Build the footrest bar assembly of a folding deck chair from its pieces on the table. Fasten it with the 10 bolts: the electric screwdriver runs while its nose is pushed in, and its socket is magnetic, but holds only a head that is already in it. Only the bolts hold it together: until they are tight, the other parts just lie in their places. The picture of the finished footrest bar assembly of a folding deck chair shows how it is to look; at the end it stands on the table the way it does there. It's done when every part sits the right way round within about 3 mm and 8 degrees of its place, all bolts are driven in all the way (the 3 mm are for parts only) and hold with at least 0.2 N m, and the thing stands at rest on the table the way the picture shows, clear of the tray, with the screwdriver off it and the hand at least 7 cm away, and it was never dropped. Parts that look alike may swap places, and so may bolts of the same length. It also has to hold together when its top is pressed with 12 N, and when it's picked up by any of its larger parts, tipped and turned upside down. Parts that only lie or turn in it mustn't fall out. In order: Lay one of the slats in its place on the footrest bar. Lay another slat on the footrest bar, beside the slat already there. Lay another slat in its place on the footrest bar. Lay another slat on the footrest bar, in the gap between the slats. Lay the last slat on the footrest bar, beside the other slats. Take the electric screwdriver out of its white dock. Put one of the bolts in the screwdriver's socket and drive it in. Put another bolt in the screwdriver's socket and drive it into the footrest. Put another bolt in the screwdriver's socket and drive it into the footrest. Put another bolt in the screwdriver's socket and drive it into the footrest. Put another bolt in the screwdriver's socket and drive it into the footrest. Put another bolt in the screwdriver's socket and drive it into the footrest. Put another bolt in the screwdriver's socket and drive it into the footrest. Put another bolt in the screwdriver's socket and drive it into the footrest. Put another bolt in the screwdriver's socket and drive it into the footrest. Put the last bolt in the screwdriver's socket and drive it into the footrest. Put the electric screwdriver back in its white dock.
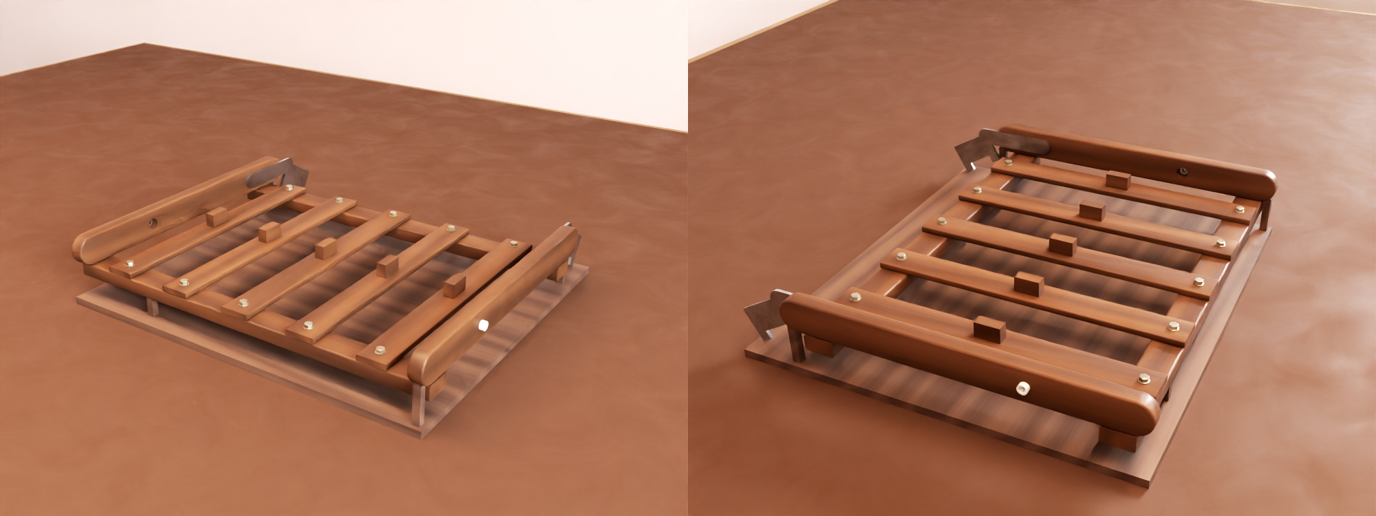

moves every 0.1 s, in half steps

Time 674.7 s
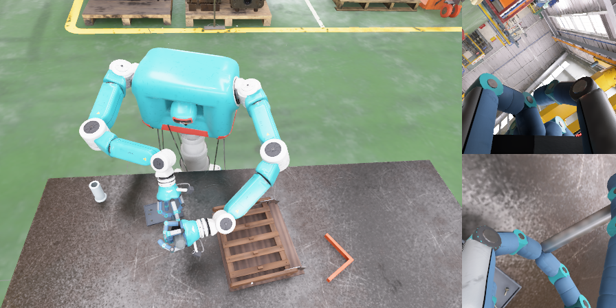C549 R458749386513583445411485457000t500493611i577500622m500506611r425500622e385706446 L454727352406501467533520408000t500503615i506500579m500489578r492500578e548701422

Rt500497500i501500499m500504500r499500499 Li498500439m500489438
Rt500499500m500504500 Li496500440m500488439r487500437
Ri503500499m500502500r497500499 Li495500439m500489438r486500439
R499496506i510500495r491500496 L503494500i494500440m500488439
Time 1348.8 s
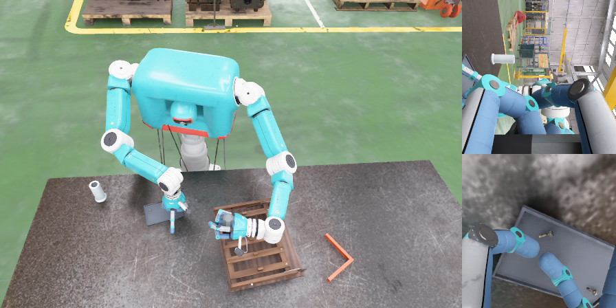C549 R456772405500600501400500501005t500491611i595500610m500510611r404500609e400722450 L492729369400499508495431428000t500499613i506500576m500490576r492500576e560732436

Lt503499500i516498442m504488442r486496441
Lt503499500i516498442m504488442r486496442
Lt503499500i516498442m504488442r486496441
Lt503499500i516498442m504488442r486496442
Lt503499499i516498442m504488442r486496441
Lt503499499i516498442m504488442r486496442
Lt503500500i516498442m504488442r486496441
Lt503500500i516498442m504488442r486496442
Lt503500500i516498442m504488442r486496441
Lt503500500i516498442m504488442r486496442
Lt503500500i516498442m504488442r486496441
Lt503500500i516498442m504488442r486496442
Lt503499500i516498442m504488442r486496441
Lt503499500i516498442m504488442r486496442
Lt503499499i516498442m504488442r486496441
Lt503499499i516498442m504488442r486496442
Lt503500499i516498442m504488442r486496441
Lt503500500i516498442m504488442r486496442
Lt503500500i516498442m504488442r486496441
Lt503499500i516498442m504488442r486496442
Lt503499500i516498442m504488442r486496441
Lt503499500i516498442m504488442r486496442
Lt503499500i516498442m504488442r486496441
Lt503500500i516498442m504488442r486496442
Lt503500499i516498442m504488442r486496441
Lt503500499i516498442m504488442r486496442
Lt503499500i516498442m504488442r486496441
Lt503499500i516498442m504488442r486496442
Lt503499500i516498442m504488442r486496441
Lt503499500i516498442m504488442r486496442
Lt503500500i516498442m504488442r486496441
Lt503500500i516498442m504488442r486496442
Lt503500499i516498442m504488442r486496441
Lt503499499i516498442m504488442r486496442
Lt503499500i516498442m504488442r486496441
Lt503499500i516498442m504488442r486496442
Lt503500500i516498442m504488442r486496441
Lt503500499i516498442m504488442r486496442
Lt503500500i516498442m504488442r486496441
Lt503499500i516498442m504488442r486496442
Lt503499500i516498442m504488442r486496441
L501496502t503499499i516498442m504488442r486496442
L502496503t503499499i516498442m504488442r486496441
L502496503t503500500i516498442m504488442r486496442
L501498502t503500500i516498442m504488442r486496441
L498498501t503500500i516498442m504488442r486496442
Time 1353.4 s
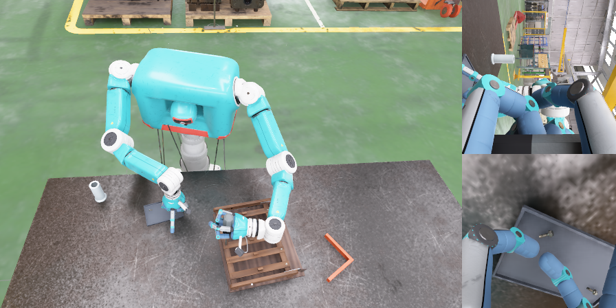C549 R456772406500600501400500501005t500491611i595500610m500510611r404500609e400722450 L492729369400499508495431428000t500500613i506500576m500490576r492500576e561732436

L494498502t503500500i516498442m504488442r486496441
L494498502t503499500i516498442m504488442r486496442
L498496504t503499500i516498442m504488442r486496441
L503494505t503499500i516498442m504488442r486496442
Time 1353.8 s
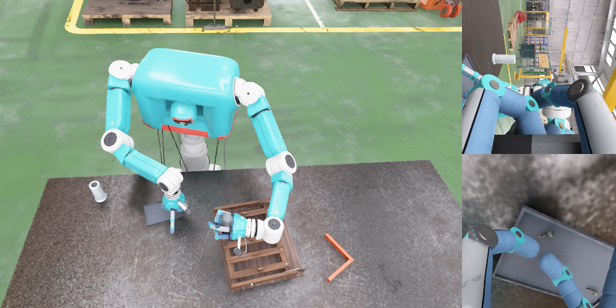C549 R456772405500600501400500501005t500491611i595500610m500510611r404500609e400722450 L492730370400499508495431428000t500500614i506500576m500490576r492500576e560732436

Lt503499499i516498442m504488442r486496441
L502496503t503500499i516498442m504488442r486496442
L504498502t503500499i516498442m504488442r486496441
L506498501t503500500i516498442m504488442r486496442
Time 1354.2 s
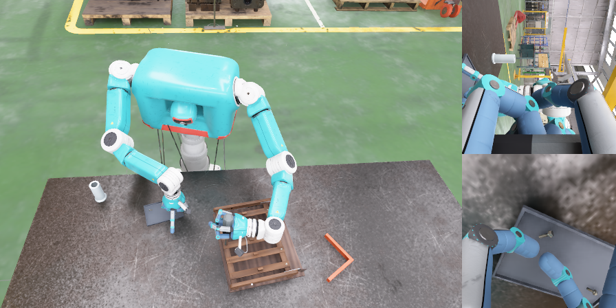C549 R456772405500600501400500501005t500491611i595500610m500510611r404500609e400722450 L492730370400499508495431428000t500500613i506500576m500490576r492500576e561733437

L503496500t503499500i516498442m504488442r486496441
L499496498t503499500i516498442m504488442r486496442
L497496500t503499500i516498442m504488442r486496441
L496498501t503499500i516498442m504488442r486496442
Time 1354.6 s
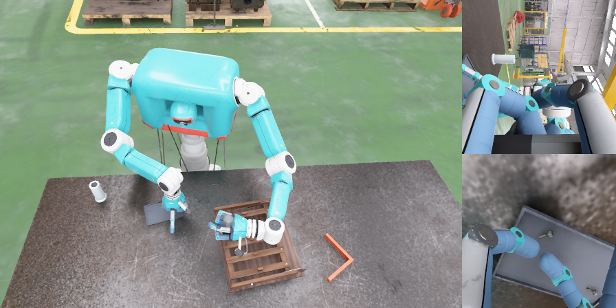C549 R456772405500600501400500501005t500491611i595500610m500510611r404500609e400722450 L492730369400498508496431428000t500499613i506500576m500490576r492500576e560733436

L497496502t503499500i516498442m504488442r486496441
L497496502t503500499i516498442m504488442r486496442
L501496504t503500499i516498442m504488442r486496441
L503496505t503500500i516498442m504488442r486496442
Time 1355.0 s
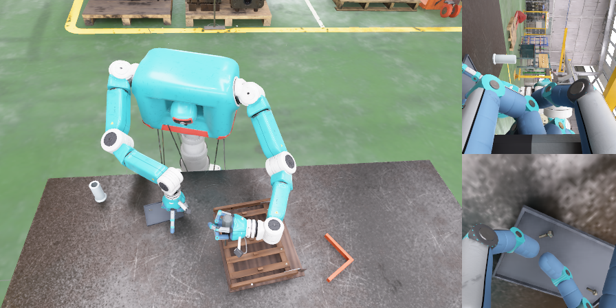C549 R456772405500600501400500501005t500491611i595500610m500510611r404500609e400722450 L492731369400499508495431428000t500500613i506500576m500490576r492500576e560733436

L502496503t503499500i516498442m504488442r486496441
L501498502t503499500i516498442m504488442r486496442
Lt503499500i516498442m504488442r486496441
Lt503499500i516498442m504488442r486496442
Lt503500499i516498442m504488442r486496441
Lt503500499i516498442m504488442r486496442
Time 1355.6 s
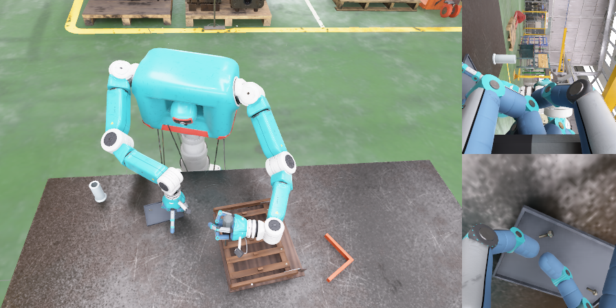C549 R456772405500600501400500501005t500491611i595500610m500510611r404500609e400722450 L492731369400499508496431428000t500500613i506500576m500490576r492500576e560733436

Lt503500500i516498442m504488442r486496441e504494499
Lt503499500i516498442m504488442r486496442
Lt503499500i516498442m504488442r486496441
Lt503499499i516498442m504488442r486496442
Lt503499499i516498442m504488442r486496441
Lt503500500i516498442m504488442r486496442
Lt503500500i516498442m504488442r486496441
Lt503500500i516498442m504488442r486496442
Lt503499500i516498442m504488442r486496441
Lt503499500i516498442m504488442r486496442
Lt503499500i516498442m504488442r486496441
Lt503499500i516498442m504488442r486496442
Lt503500499i516498442m504488442r486496441
Lt503500499i516498442m504488442r486496442
Lt503500500i516498442m504488442r486496441
Lt503500500i516498442m504488442r486496442
Lt503499500i516498442m504488442r486496441
Lt503499500i516498442m504488442r486496442
Lt503499500i516498442m504488442r486496441
Lt503499499i516498442m504488442r486496442
Lt503499499i516498442m504488442r486496441
Lt503500499i516498442m504488442r486496442
Lt503500500i516498442m504488442r486496441
Lt503500500i516498442m504488442r486496442
Lt503499500i516498442m504488442r486496441
Lt503499500i516498442m504488442r486496442
L501500502t503499500i516498442m504488442r486496441
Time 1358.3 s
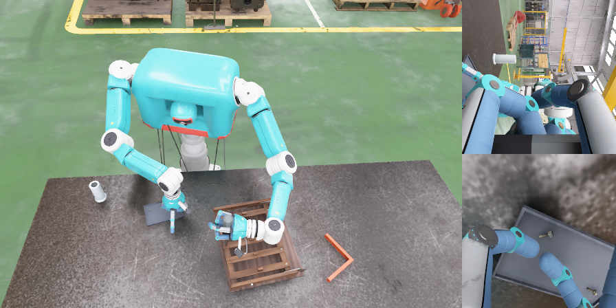C549 R456772405500600501400500501005t500491611i595500610m500510611r404500609e400722450 L492731369400499508496431428000t500499613i506500576m500490576r492500576e560732436

L501504502t503499500i516498442m504488442r486496442
L501506502t503499500i516498442m504488442r486496441
L501506502t503500499i516498442m504488442r486496442
L501506502t503500499i516498442m504488442r486496441
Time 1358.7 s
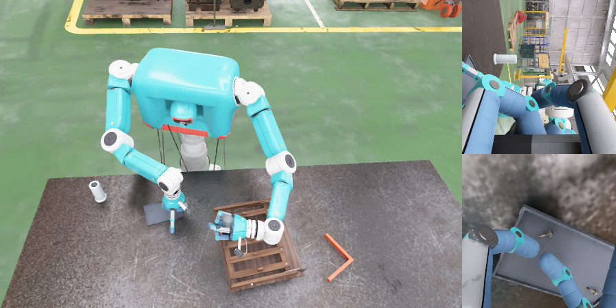C549 R456772406500600501400500501005t500491611i595500610m500510611r404500609e400722450 L492732369400499508495431428000t500500613i506500576m500490576r492500576e560732436

Lt503500500i516498442m504488442r486496442
Lt503500500i516498442m504488442r486496441
Lt503499500i516498442m504488442r486496442
Lt503499500i516498442m504488442r486496441
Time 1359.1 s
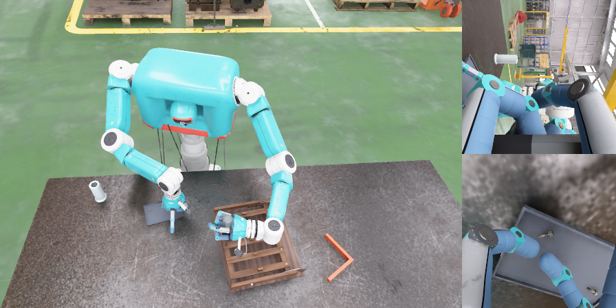C549 R456772406500600501400500501005t500491611i595500610m500510611r404500609e400722450 L492732369400499508495431428000t500500613i506500576m500490576r492500576e560732436

L503504500t503499500i516498442m504488442r486496442
Lt503499499i516498442m504488442r486496441
Lt503499499i516498442m504488442r486496442
Lt503499499i516498442m504488442r486496441
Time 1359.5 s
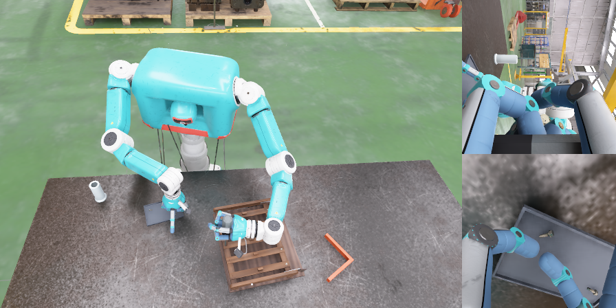C549 R456772406500600501400500501005t500491611i595500610m500510611r404500609e400722450 L492732369400499508495431428000t500499613i506500576m500490576r492500576e560732436

L502504503t503500500i516498442m504488442r486496442
Lt503500500i516498442m504488442r486496441
L503504500t503500500i516498442m504488442r486496442
Lt503500500i516498442m504488442r486496441
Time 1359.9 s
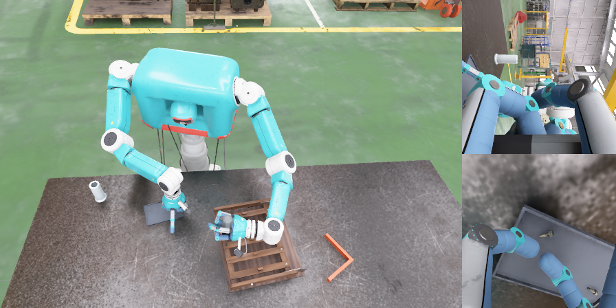C549 R456772406500600501400500501005t500491611i595500610m500510611r404500609e400722450 L492732369400499508495431428000t500500613i506500576m500490576r492500576e560732436

Lt503500500i516498442m504488442r486496442
Lt503499500i516498442m504488442r486496441
Lt503499500i516498442m504488442r486496442
L503506500t503499500i516498442m504488442r486496441
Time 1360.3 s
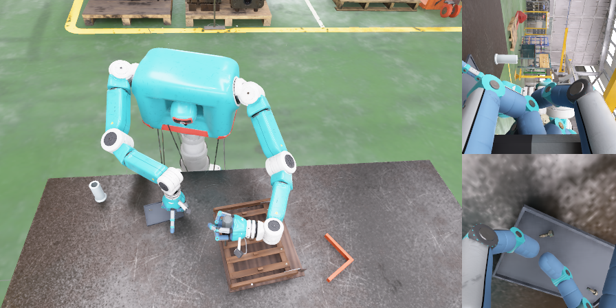C549 R456772406500600501400500501005t500491611i595500610m500510611r404500609e400722450 L492732369400499508495431428000t500500614i506500576m500490576r492500576e560732436

Lt503499499i516498442m504488442r486496442
L502504503t503499499i516498442m504488442r486496441
Lt503499499i516498442m504488442r486496442
Lt503500500i516498442m504488442r486496441
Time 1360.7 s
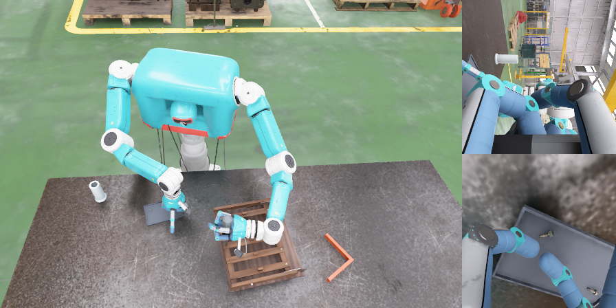C549 R456772406500600501400500501005t500491611i595500610m500510611r404500609e400722450 L492732370400499508495431428000t500499613i506500576m500490576r492500576e560733436

L503504500t503500500i516498442m504488442r486496442
Lt503500500i516498442m504488442r486496441
Lt503500500i516498442m504488442r486496442
Lt503500500i516498442m504488442r486496441
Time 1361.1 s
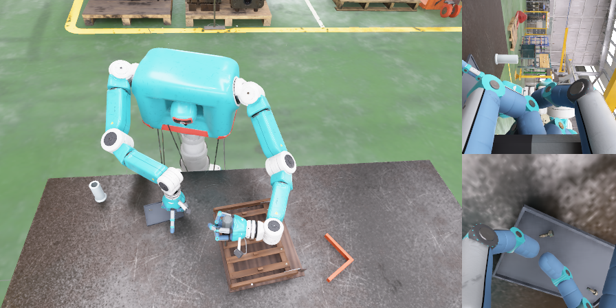C549 R456772406500600501400500501005t500491611i595500610m500510611r404500609e400722450 L492732369400499508495431428000t500500613i506500576m500490576r492500576e560733436

Lt503500500i516498442m504488442r486496442
L503506500t503499500i516498442m504488442r486496441
Lt503499500i516498442m504488442r486496442
Lt503499499i516498442m504488442r486496441
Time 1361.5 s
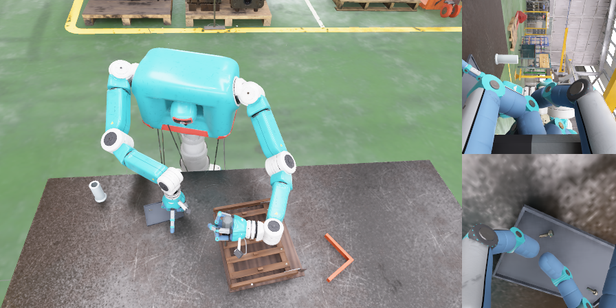C549 R456772406500600500400500501005t500491611i595500610m500510611r404500609e400722450 L492733369400499508495431428000t500500614i506500576m500490576r492500576e560733436

Lt503499499i516498442m504488442r486496442
Lt503499499i516498442m504488442r486496441
Lt503500500i516498442m504488442r486496442
Lt503500500i516498442m504488442r486496441
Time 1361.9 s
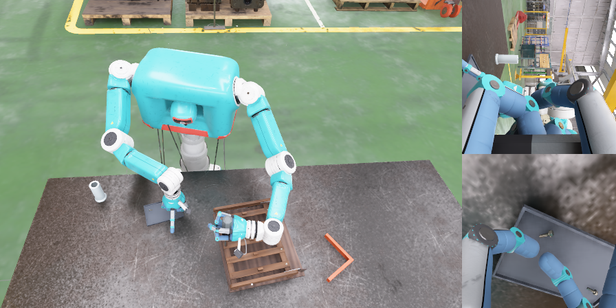C549 R456772406500600500400500501005t500491611i595500610m500510611r404500609e400722450 L492733369400499508495431428000t500499613i506500576m500490576r492500576e560733436

Lt503500500i516498442m504488442r486496442
Lt503499500i516498442m504488442r486496441
L502504503t503499500i516498442m504488442r486496442
Lt503499500i516498442m504488442r486496441
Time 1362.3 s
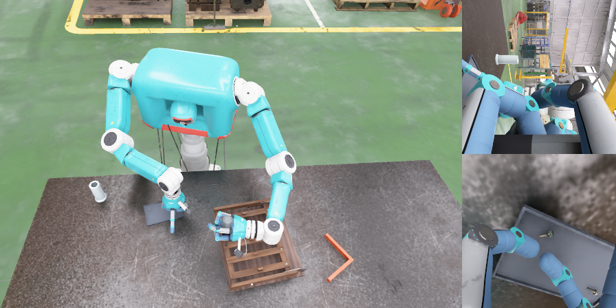C549 R456772406500600501400500501005t500491611i595500610m500510611r404500609e400722450 L492733370400499507495431428000t500499613i505500576m500490576r492500576e560733436

Lt503499499i516498442m504488442r486496441
L503504500t503499499i516498442m504488442r486496441
Lt503499499i516498442m504488442r486496441
Lt503500500i516498442m504488442r486496441
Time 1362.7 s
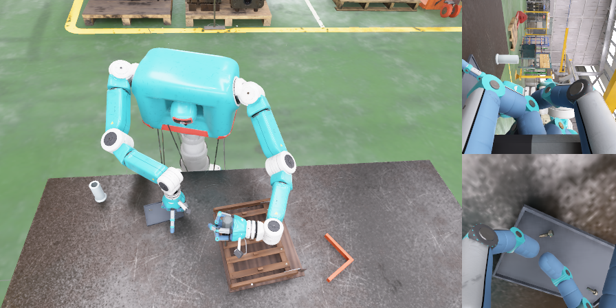C549 R456772406500600500400500501005t500491611i595500610m500510611r404500609e400722450 L492733369400499508495431428000t500499613i505500576m500490576r492500576e560733436

Lt503500500i516498442m504488442r486496441
Lt503500500i516498442m504488442r486496441
Lt503500500i516498442m504488442r486496441
Lt503500500i516498442m504488442r486496441
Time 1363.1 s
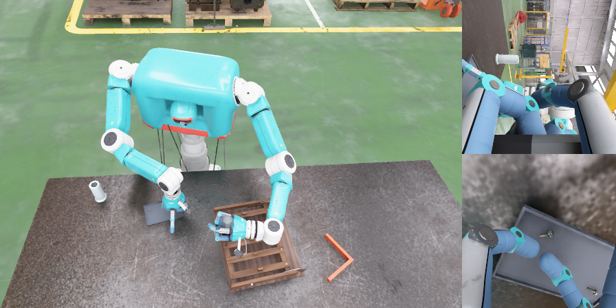C549 R456772406500600500400500501005t500491611i595500610m500510611r404500609e400722450 L492733369400499508495431428000t500500613i505500576m500490576r492500576e560733436

Lt503499500i516498442m504488442r486496441
Lt503499500i516498442m504488442r486496441
Lt503499500i516498442m504488442r486496441
Lt503499500i516498442m504488442r486496441
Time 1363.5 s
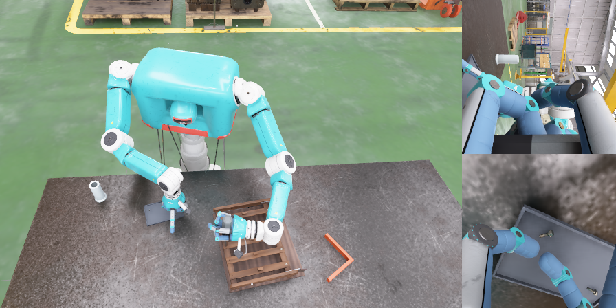C549 R456772406500600500400500501005t500491611i595500610m500510611r404500609e400722450 L492733369400499508495431428000t500499614i505500576m500490576r492500576e560733436

Lt503499499i516498442m504488442r486496441
Lt503500499i516498442m504488442r486496441
Lt503500499i516498442m504488442r486496441
Lt503500500i516498442m504488442r486496441
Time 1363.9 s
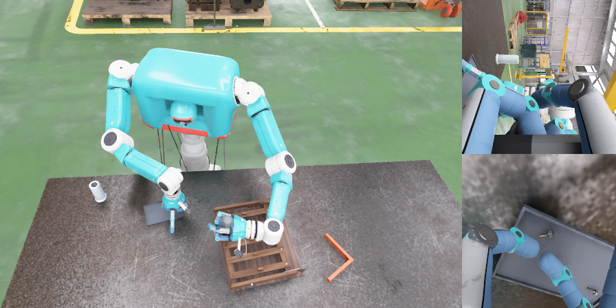C549 R456772406500600500400500501005t500491611i595500610m500510611r404500609e400722450 L492733369400500508495431428000t500500613i505500576m500490576r492500576e560733436

Lt503499500i516498442m504488442r486496441
Lt503499500i516498442m504488442r486496441
Lt503499500i516498442m504488442r486496441
Lt503499500i516498442m504488442r486496441
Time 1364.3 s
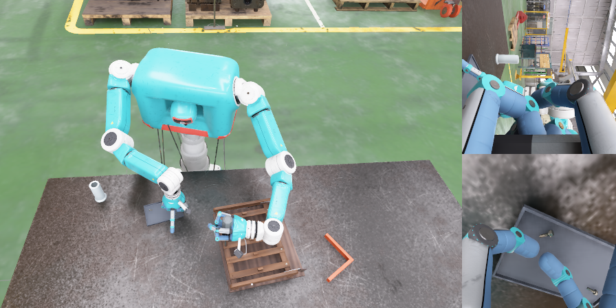C549 R456772406500600500400500501005t500491611i595500610m500510611r404500609e400722450 L492733369400500508495431428000t500500613i505500576m500490576r492500576e560733436

Lt503499500i516498442m504488442r486496441
Lt503499499i516498442m504488442r486496441
Lt503500499i516498442m504488442r486496441
Lt503500499i516498442m504488442r486496441
Lt503500500i516498442m504488442r486496441
Lt503499500i516498442m504488442r486496441
Lt503499500i516498442m504488442r486496441
Lt503499500i516498442m504488442r486496441
Lt503499500i516498442m504488442r486496441
Lt503499500i516498442m504488442r486496441
Lt503499499i516498442m504488442r486496441
Lt503500499i516498442m504488442r486496441
Lt503500499i516498442m504488442r486496441
Lt503500500i516498442m504488442r486496441
L504500502498500501500t503500500i516498442m504488442r486496441
L507496503500500503500t503499500i516498442m504488442r486496441
L513494501500500507500t503499500i516498442m504488442r486496441
L519494499500500510500t503499500i516498442m504488442r486496441
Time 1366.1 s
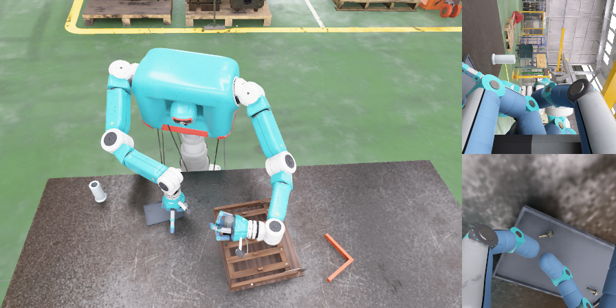C549 R456772406500600501400500501005t500491611i595500610m500510611r404500609e400722450 L493732369400496508497430428000t500500613i505500576m500490576r492500576e560733437

L523492498500500514500t503499500i516498442m504488442r486496441
L526492499500500517500t503499499i516498442m504488442r486496441
L529492499501500519500t503499499i516498442m504488442r486496441
L527494500500500517500t503499499i516498442m504488442r486496441
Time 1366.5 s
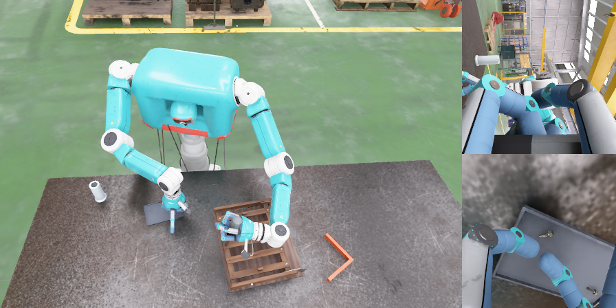C549 R456772406500600501400500501005t500491611i595500610m500510611r404500609e400722450 L499730369402482507507432427000t500499613i505500576m500490576r492500576e559735437

L527494500500500517500t503500500i516498442m504488442r486496442
L530496501501502516500t503500500i516498442m504488442r487496441
L528496502501502516500t503500500i516498442m504488442r486496441
L524490500501500516500t503500500i516498442m504488442r487496442
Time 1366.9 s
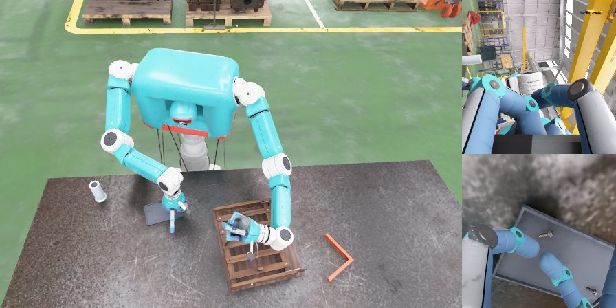C549 R456772405500600501400500501005t500491611i595500610m500510611r404500609e400722450 L504729369405469507516434427000t500500613i505500576m500490576r492500576e557736437

L520478501501500512500t503500500i516498442m504488442r486496442
L512466504499500506500t503499500i516498442m504488442r487496441
L505458504t503499500i515498440m504488442r486496442
L500462503t503499500i515498440m504488442r486496442
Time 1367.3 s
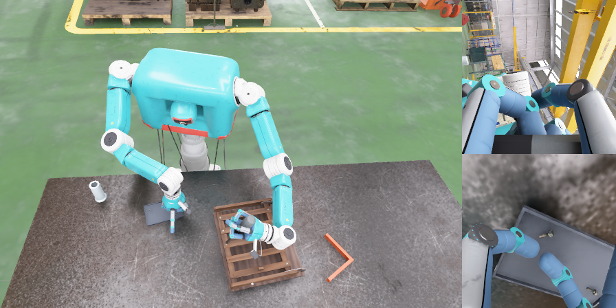C549 R456772406500600501400500501005t500491611i595500610m500510611r404500609e400722450 L507723369407464507520435427000t500500614i505500576m500490575r492500576e558736437

Lt503499499i515498440m504488442r487496441
Lt503499499i515498440m504488442r486496442
Lt503500499i515498440m504488442r486496442
Lt503500500i515498440m504488442r487496441
L500494503500500500500t503500500i515498440m504488442r486496442
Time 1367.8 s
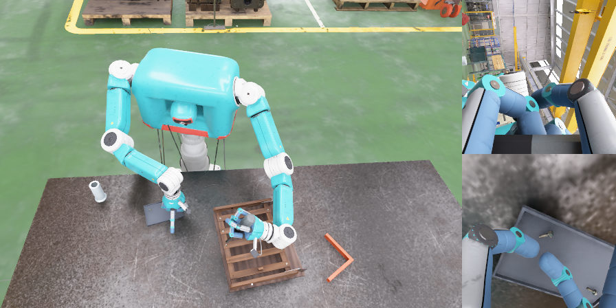C549 R456772405500600501400500501005t500491611i595500610m500510611r404500609e400722450 L506722369407464507519435427000t500500613i505500576m500490576r492500576e558736437

Lt503499500i515498440m504488442r486496442
Lt503499500i515498440m504488442r487496441
Lt503499500i515498440m504488442r486496442
Lt503499500i515498440m504488442r486496442
Lt503499499i515498440m504488442r487496441
Lt503499499i515498440m504488442r486496442
Lt503500499i515498440m504488442r486496442
Lt503500500i515498440m504488442r487496441
Lt503500500i515498440m504488442r486496442
Lt503499500i515498440m504488442r486496442
Lt503499500i515498440m504488442r487496441
Lt503499500i515498440m504488442r486496442
Lt503499500i515498440m504488442r486496442
Lt503499499i515498440m504488442r487496441
Lt503499499i515498440m504488442r487496442
Lt503500499i515498440m504488442r486496442
Lt503500500i515498440m504488442r487496441
Lt503500500i515498440m504488442r487496442
Lt503500500i515498440m504488442r486496442
Lt503499500i515498440m504488442r487496441
Lt503499500i515498440m504488442r487496442
Lt503499500i515498440m504488442r486496442
Lt503499499i515498440m504488442r487496441
Lt503499499i515498440m504488442r487496442
Lt503499499i515498440m504488442r486496442
Lt503500500i515498440m504488442r487496441
Lt503500500i515498440m504488442r487496442
Lt503500500i515498440m504488442r486496442
Lt503500500i515498440m504488442r487496441
Lt503499500i515498440m504488442r487496442
Lt503499500i515498440m504488442r486496442
Lt503499500i515498440m504488442r487496441
Lt503499500i515498440m504488442r487496442
Lt503499499i515498440m504488442r486496442
Lt503500499i515498440m504488442r487496441
Lt503500499i515498440m504488442r487496442
Lt503500500i515498440m504488442r486496442
Lt503499500i515498440m504488442r487496442
Lt503499500i515498440m504488442r487496442
Lt503499500i515498440m504488442r486496442
Lt503499500i515498440m504488442r487496442
Lt503499500i515498440m504488442r487496442
Lt503499499i515498440m504488442r486496442
Lt503500499i515498440m504488442r487496442
Lt503500499i515498440m504488442r487496442
Lt503500500i515498440m504488442r486496442
Lt503499500i515498440m504488442r487496442
Lt503499500i515498440m504488442r487496442
Lt503499500i515498440m504488442r486496442
Lt503499500i515498440m504488442r487496442
Lt503499499i515498440m504488442r487496442
Lt503499499i515498440m504488442r486496442
Lt503500499i515498440m504488442r487496442
Lt503500500i515498440m504488442r487496442
Lt503500500i515498440m504488442r486496442
Lt503499500i515498440m504488442r487496442
Lt503499500i515498440m504488442r487496442
Lt503499500i515498440m504488442r486496442
Lt503499500i515498440m504488442r487496442
Lt503499500i515498440m504488442r487496442
Lt503500499i515498440m504488442r486496442
